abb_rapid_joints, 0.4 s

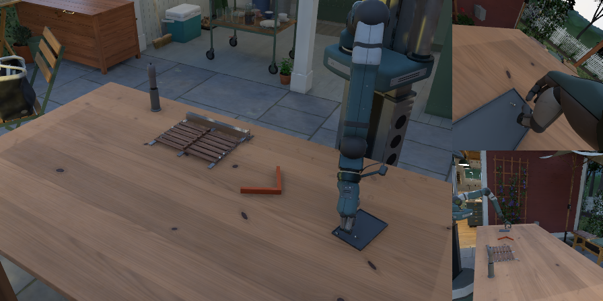R joints -44 66 90 -15 16, 497 455 29, -7 16 -99, 85 52 2, 4, tips 17 31 105, 19 56 105, 6 44 70. Torso joints 711. Base. Camera 1239 1015 880, -43 -71 -55, -85 52 -1
MoveAbsJ [-44.0,66.0,89.8,-15.0,15.7], vmax, fine, tool0;
g_MoveTo 3.5;
Set_thumb [17.1,31.2,104.8];
Set_index [19.0,55.9,105.3];
Set_middle [6.3,43.6,70.2];
Set_torso [710.5];
Set_base [0.0,0.0,0.0];

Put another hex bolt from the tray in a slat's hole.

g_MoveTo 4.9;
Set_thumb [17.3,32.7,105.7];
Set_index [18.1,60.9,108.4];
Set_middle [6.3,43.0,72.5];
